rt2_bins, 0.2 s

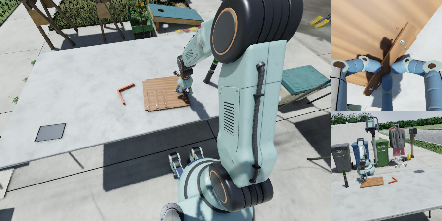R 465 -45 41, 1 -13 -99, -6 -99 13, 18, tips 0 -19 132, 13 9 132, -13 9 131. Base. Head -14 62. Camera 41 194 650, 46 -11 -88, -24 -97 0

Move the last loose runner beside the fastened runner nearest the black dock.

0 122 124 123 125 128 124 230 128 128 128 128 128 128 128 128 128 128 128 128 128 128
